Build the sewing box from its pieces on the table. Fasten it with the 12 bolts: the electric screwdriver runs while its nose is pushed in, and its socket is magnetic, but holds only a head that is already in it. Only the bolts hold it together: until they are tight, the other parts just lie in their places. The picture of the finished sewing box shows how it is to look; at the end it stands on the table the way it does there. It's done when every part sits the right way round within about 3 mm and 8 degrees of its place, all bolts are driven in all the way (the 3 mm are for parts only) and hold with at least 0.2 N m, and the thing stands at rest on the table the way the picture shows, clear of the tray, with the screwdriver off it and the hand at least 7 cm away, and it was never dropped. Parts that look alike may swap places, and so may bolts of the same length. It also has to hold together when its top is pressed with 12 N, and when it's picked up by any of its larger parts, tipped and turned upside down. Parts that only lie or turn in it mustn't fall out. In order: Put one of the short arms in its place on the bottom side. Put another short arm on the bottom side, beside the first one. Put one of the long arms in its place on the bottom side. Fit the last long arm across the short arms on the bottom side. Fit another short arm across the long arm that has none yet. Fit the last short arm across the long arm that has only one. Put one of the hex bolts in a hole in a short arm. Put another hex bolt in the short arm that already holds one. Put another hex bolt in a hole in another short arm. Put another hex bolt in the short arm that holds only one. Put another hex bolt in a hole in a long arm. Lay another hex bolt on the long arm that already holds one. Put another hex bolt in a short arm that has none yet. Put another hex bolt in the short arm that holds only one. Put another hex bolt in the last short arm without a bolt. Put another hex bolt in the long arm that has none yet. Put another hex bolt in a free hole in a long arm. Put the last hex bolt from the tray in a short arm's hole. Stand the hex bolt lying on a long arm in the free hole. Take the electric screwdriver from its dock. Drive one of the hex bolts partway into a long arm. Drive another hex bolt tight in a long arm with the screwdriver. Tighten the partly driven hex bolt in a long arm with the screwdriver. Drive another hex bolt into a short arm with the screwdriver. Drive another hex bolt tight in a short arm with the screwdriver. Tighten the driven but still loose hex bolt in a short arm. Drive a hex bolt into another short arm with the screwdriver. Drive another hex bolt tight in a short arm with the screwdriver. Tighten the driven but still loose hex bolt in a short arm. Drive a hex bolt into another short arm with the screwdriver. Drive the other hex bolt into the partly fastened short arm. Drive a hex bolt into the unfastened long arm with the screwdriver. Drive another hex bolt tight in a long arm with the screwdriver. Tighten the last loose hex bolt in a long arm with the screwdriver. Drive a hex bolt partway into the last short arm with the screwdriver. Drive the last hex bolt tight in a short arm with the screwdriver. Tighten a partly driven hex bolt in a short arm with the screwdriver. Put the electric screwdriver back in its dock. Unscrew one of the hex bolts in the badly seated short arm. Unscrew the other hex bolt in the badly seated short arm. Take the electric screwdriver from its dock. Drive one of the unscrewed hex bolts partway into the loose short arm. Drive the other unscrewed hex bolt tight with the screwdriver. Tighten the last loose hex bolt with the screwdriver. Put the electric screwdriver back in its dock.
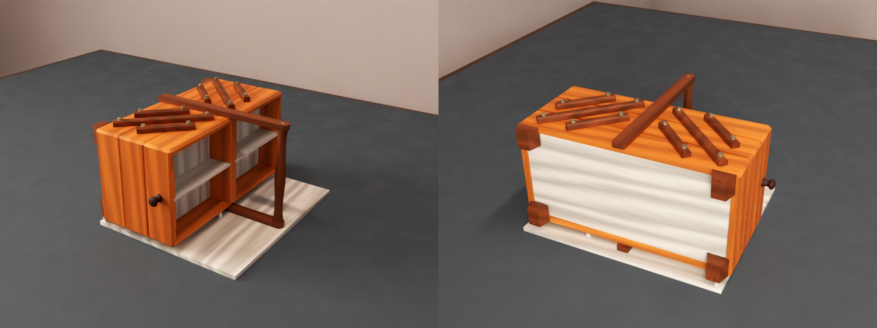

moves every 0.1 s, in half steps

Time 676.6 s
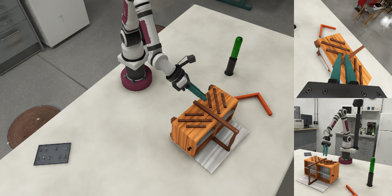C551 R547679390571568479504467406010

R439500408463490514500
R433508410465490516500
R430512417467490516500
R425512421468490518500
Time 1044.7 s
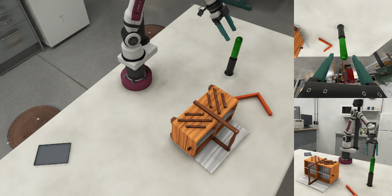C551 R592670479558578474554488584062

R526528508474482499500
R517522503484490499500
R510514500492494499500
R504508499
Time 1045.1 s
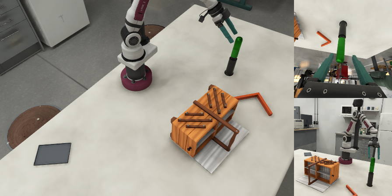C551 R596675480561573470545500589062

R500504500
hold
hold
hold
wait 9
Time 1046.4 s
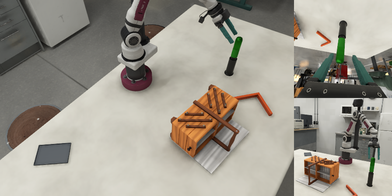C551 R596675480561573470545500589062

R502504499
R505516494
R509532489
R511546485
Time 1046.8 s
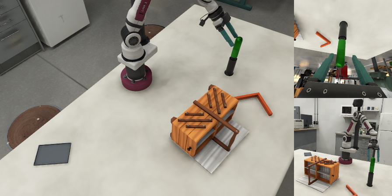C551 R598680479561573470545500589062

R514556482
R518558480
R518552480500500500494
R517542485
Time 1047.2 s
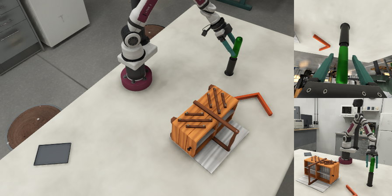C551 R601692475561574470545500589060

R515534489
R514530492
R514526492
R511520495
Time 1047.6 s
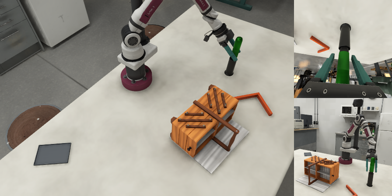C551 R604698473561573470545500589056

R508514497
hold
R500502500
hold
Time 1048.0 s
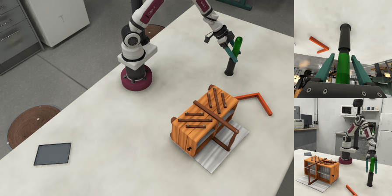C551 R605700473561573470545500589056

R500500500500500500460
R500500500500500500460
R500500500500500500460
R500500500500500500460
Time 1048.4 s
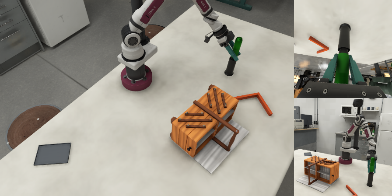C551 R605700473561573470545499589033

hold
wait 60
R498496497
R498488497
R500472497
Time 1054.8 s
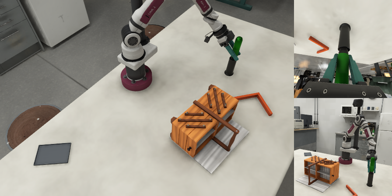C551 R605699473561573470545499589033

R500456500
R500440500
R502430499
R503426498
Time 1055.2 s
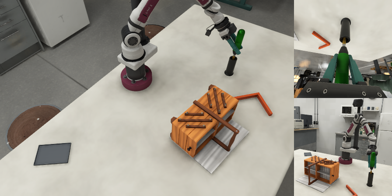C551 R605687472561573470545500589033

R504424499
R499420496499504498500
R493420487499506496500
R487424472501510494500
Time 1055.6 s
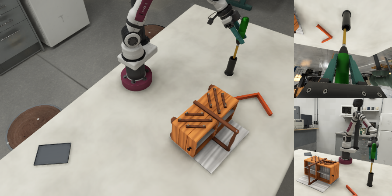C551 R605671471561573468547499588033

R487430455501516492500
R484436437501524492500
R477442420500532493500
R468448412501536494500
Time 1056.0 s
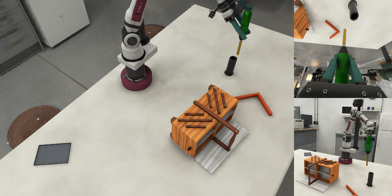C551 R602659461560570462558495582033

R460456408501538494500
R452464406499540496500
R446468405499542498500
R443474408500542500500
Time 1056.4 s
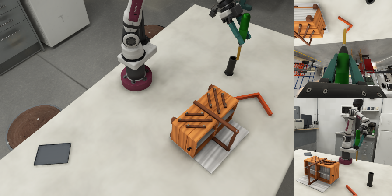C551 R593650441550569448577492563033

R437482410500544500500
R434488412500544500500
R430494413501546502500
R429506418502546506500
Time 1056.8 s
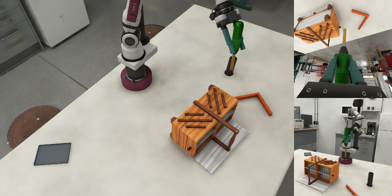C551 R578647420529570435594491532033

R432518430501542509500
R444528447500534510500
R457534462500526510500
R472534478501516509500
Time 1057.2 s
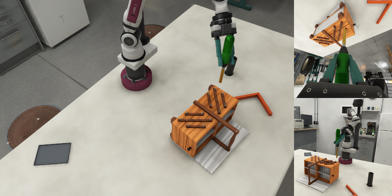C551 R566652408508573432600497508033

R486526488500508507500
R495516494
R499506498
hold
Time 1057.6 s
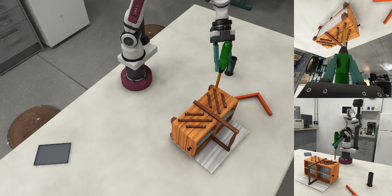C551 R565656406503573432600500504033

hold
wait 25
R498504504
R496512508502500499500
R497512507
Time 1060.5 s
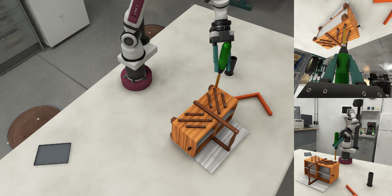C551 R564657407503573432600500505033

R500508503
R500506500
R500504500
R498504501
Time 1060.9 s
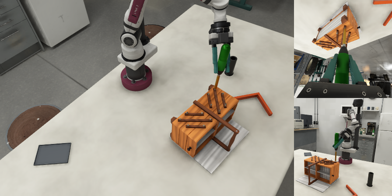C551 R564659407503573432600500505033

R498504504
hold
hold
hold
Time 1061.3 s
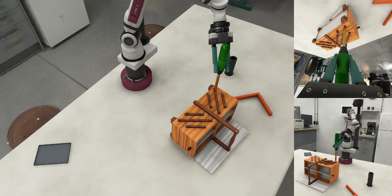C551 R564659408504573432600499505033

hold
hold
hold
hold
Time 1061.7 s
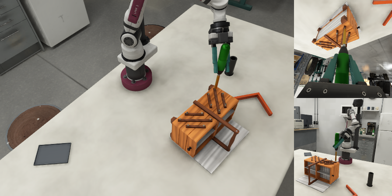C551 R564659408504573432600499505033

hold
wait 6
R497502502
hold
R496502501
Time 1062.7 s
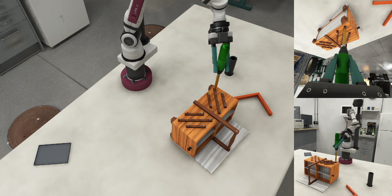C551 R564659408504573432600499505033

hold
hold
hold
hold
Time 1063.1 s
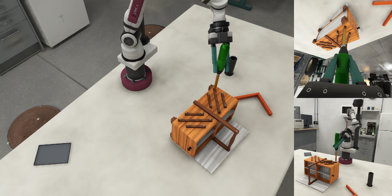C551 R564659408504573432600499505033

hold
hold
hold
hold
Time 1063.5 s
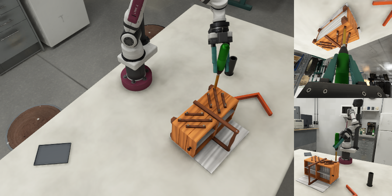C551 R564659408504573432600499505033

hold
hold
hold
hold
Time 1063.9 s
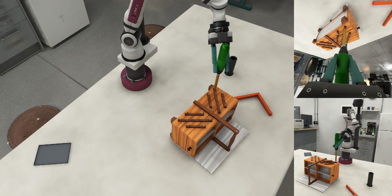C551 R564659408504573432600499505033

hold
R499502498
hold
hold
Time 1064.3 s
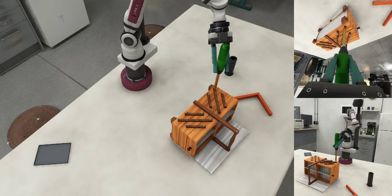C551 R564659408504574432600499505033

R499500498
hold
hold
hold
R499506498
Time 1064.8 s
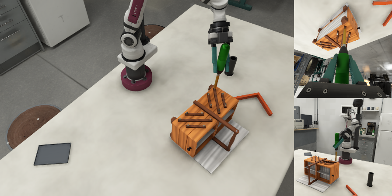C551 R564659408504574432600499505033

R500510497
R500510497
hold
hold
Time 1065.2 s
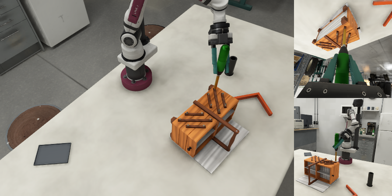C551 R564660408503573432600499504033

hold
hold
hold
R500506500
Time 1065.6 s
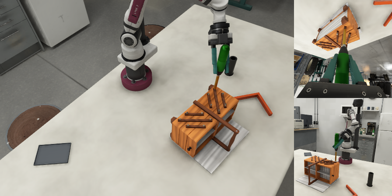C551 R564660408503573432600500504033

hold
R500506500
hold
R500506500
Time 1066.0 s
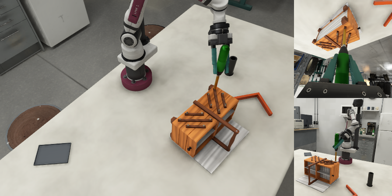C551 R564661408503573432600500505033

hold
R502506499
hold
hold
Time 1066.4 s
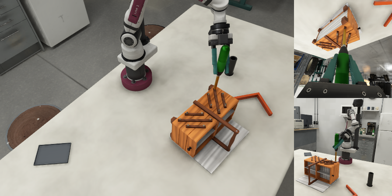C551 R564661408503573432600500504033

hold
hold
hold
hold
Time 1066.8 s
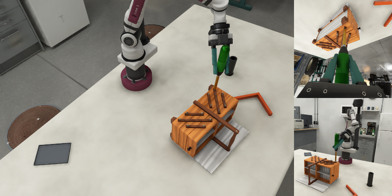C551 R564661408503573432600500505033

hold
hold
hold
R500500500
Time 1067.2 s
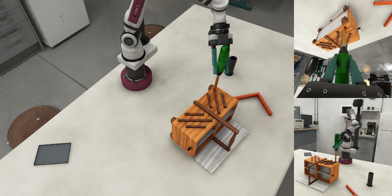C551 R564661408503573432600500505033

R500498500
R500494500
R500490500
R500488500
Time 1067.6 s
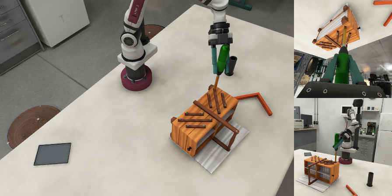C551 R564660408503573432600500504033

R500488500
R499488496
R498486484500502500500
R496488461500506500500
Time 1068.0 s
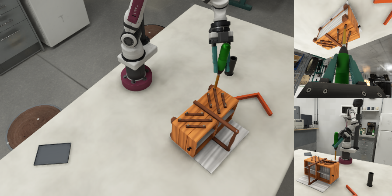C551 R564658406503574432600500504033

R495490439497508500500
R495492425497508500500
R497494421498508501500
R497496424498510501500
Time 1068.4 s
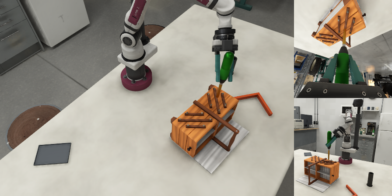C551 R563656391498574432600500498033

R497498431497508500500
R495500449497506500500
R498500470
R499498486499502498500
